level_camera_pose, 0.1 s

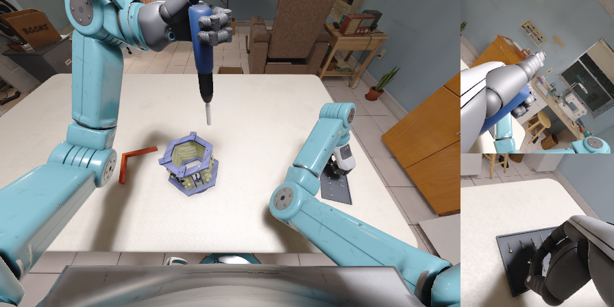R 371 492 284, 9 97 21, 43 15 -89, 0, tips 18 40 106, 20 53 107, 7 45 63. L -16 80 248, 62 1 -79, -79 -7 -62, 0, tips 67 -94 80, 22 -48 81, 5 -45 80. Base. Head 0 55. Camera 526, 0 82 57, 100 0 0
R593623321509597521543515411000t500500500i500500500m500500500 L496520312562501421421493438000t500500500i500500500m500500500 B500500500 E500500

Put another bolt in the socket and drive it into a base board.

R591620323501593536554529421000t500503499i500497498m500500501 L507517309563501422423495437000t497498500i500500494m500500495
